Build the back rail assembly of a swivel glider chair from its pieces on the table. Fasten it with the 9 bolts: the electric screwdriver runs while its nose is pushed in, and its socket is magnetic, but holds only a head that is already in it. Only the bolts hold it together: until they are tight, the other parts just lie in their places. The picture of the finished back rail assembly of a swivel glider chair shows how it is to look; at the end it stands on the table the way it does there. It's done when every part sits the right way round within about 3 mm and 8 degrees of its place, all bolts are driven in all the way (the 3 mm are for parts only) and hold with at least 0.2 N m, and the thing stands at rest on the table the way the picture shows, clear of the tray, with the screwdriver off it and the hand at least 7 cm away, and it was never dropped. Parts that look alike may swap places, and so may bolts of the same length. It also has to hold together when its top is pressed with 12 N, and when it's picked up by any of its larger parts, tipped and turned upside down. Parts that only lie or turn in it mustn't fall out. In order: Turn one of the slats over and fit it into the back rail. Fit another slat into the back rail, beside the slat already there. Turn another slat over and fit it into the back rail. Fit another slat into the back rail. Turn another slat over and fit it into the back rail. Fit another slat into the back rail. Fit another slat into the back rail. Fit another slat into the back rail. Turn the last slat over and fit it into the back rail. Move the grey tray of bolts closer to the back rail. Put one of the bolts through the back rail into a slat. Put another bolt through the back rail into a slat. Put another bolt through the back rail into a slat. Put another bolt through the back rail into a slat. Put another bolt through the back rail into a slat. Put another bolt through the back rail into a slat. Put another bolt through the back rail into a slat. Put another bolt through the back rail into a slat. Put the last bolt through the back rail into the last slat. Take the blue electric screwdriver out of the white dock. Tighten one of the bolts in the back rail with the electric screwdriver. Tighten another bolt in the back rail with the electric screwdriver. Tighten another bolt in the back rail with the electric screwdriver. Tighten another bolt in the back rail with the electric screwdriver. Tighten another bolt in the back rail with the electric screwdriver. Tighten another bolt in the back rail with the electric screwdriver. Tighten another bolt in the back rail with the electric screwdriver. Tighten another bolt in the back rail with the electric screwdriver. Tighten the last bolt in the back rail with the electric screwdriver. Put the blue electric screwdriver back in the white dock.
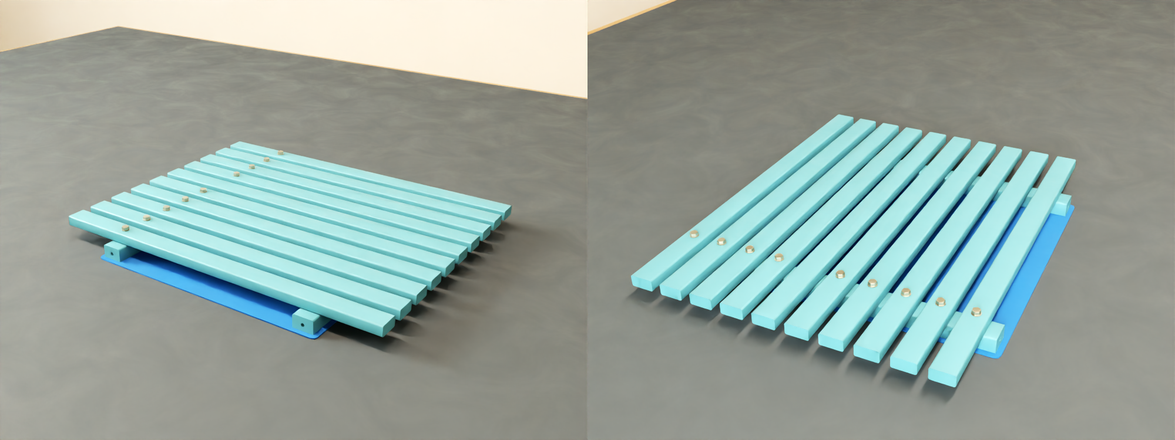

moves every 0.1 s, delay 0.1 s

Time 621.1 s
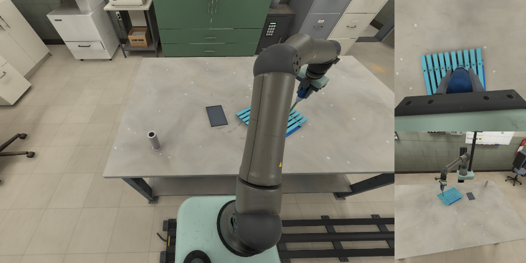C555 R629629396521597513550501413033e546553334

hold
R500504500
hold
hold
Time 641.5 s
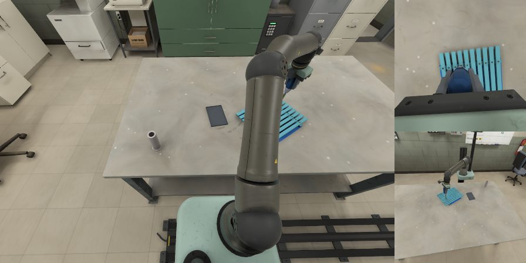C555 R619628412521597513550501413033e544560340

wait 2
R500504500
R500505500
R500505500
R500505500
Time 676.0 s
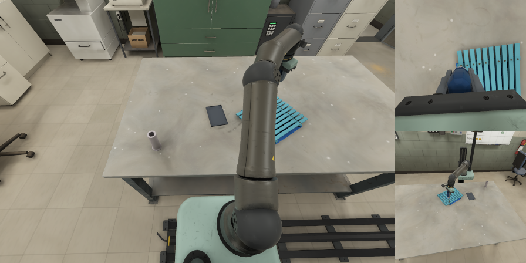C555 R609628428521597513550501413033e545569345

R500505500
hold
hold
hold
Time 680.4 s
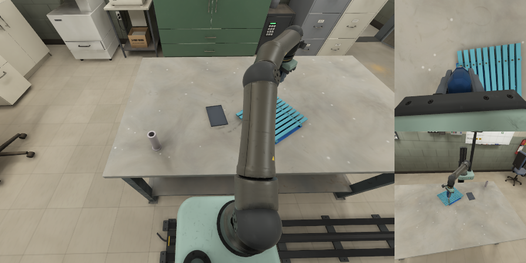C555 R609630428521597513550501413033e545569345

hold
hold
R500503500
hold
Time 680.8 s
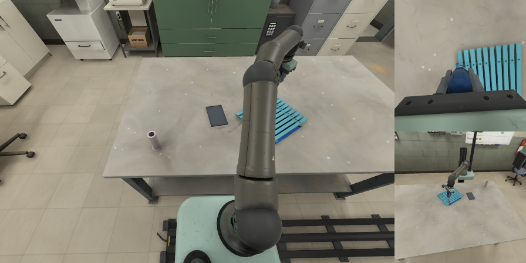C555 R609630428521597513550501413033e545569345

hold
R500504500
hold
R500505500
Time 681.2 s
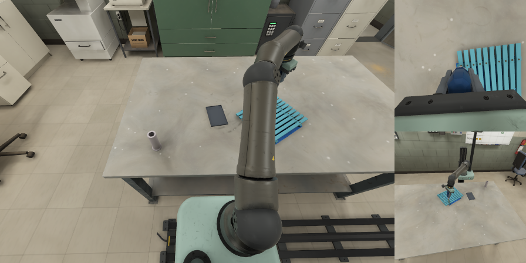C555 R609630428521597513550501413033e545569345

hold
hold
hold
hold
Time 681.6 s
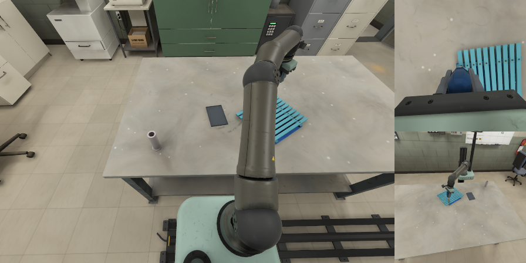C555 R609630428521597513550501413033e545569345

hold
hold
hold
hold
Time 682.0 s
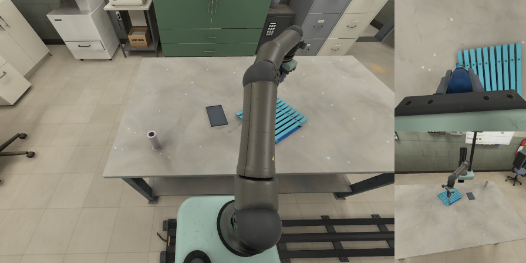C555 R609630428521597513550501413033e545569345

hold
hold
hold
hold
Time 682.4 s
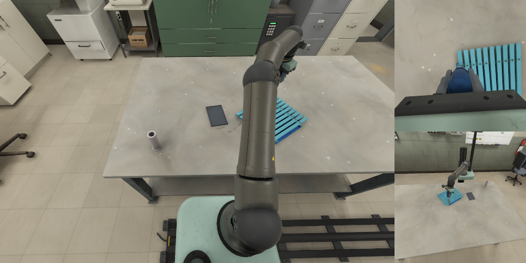C555 R609630428521597513550501413033e545569345

hold
hold
hold
hold
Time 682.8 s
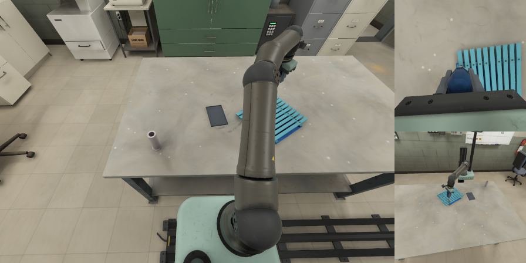C555 R609630428521597513550501413033e545569345

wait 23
R500503500
R500500499
R500495499
R499488499
R496478498e498496499
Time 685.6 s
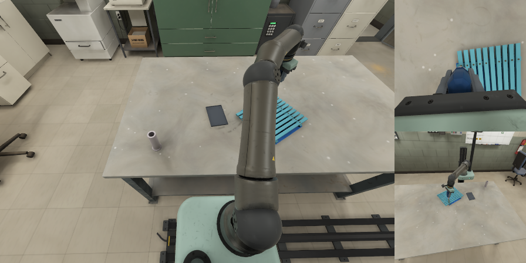C555 R609629428521597513550501413033e545569345

R491469495
R484465493
R478459488
R473458486
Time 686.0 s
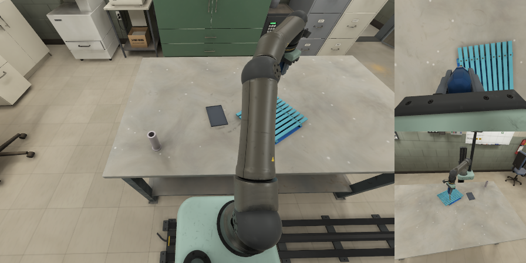C555 R604615425521597513550501413033e542564343

R470459485
R468464483
R463473481
R458481479
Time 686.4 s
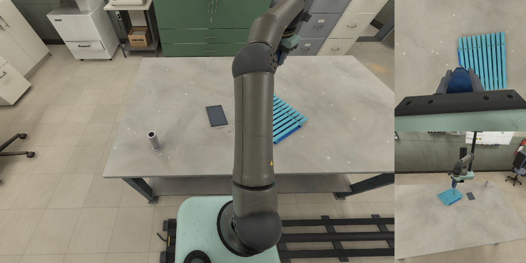C555 R588598417521597513550501413033e529549332

R455487478499499500500e465478473
R454489477
R454490476
R454490474500499500500
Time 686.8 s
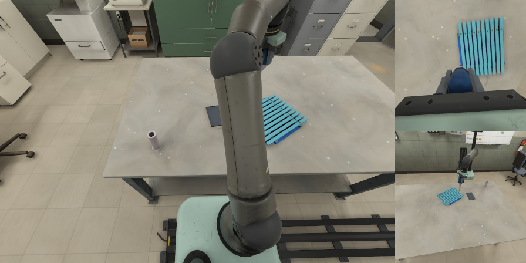C555 R571593409521597513551501414033e518542322

R454492475e475483465
R453494477
R452495477499499500500
R452495476
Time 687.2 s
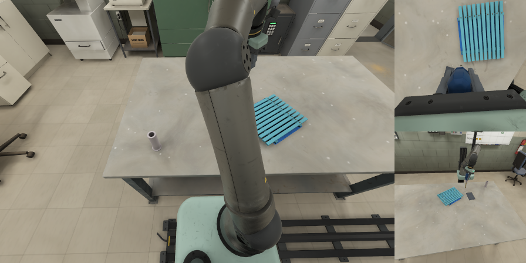C555 R550591398521597513552501414033e507534307

R453496476500499501500
R454497476e487491468
R454497476500499500500
R452498476
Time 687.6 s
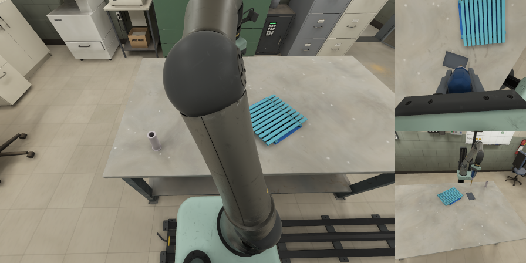C555 R530589388520597514553501415033e501530292

R452498475
R452498475500499500500
R453499476
R454500477499499500500
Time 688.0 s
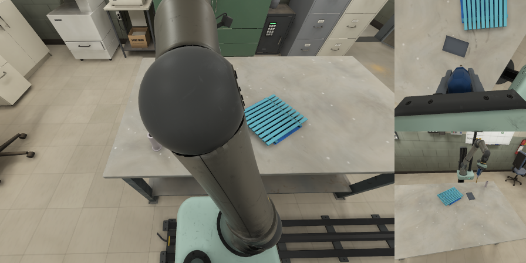C555 R508589377520597515554501416033e498527279

R453502478499499500500e487504482
R452503478
R453504477500499500500
R454504477
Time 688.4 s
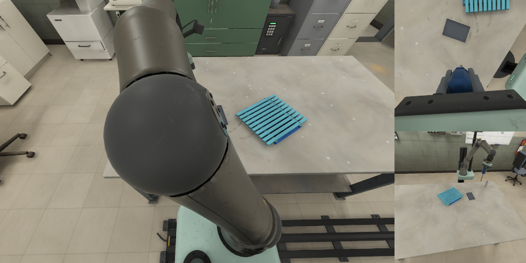C555 R487590367520597514555501416033e493528271

R453505477500499501500
R453506476
R453507476500499500500
R454508477e481512487
